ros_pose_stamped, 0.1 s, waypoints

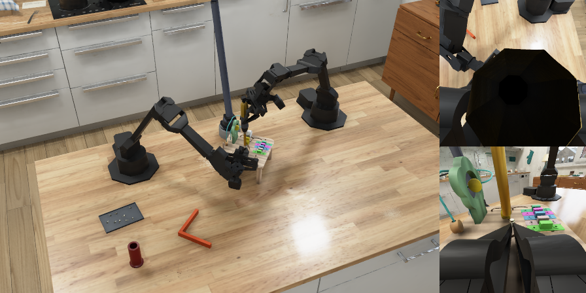R 269 -44 114, -73 64 -23, 66 75 0, 2. L 262 -51 265, -11 -46 -88, -98 18 2, 28. Camera 1589 -671 1310, -73 28 -63, 37 93 -1
right_pose: {position: {x: 0.2689, y: -0.0439, z: 0.1141}, orientation: {x: -0.279, y: -0.735, z: -0.219, w: 0.579}}
right_gripper: {position: 0.0017}
left_pose: {position: {x: 0.2622, y: -0.0512, z: 0.2650}, orientation: {x: 0.622, y: -0.744, z: 0.148, w: 0.195}}
left_gripper: {position: 0.0275}

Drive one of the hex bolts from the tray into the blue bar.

right_pose: {position: {x: 0.2689, y: -0.0440, z: 0.1141}, orientation: {x: -0.279, y: -0.736, z: -0.219, w: 0.577}}
right_gripper: {position: 0.0000}
left_pose: {position: {x: 0.2612, y: -0.0506, z: 0.2612}, orientation: {x: 0.624, y: -0.743, z: 0.146, w: 0.193}}
left_gripper: {position: 0.0226}
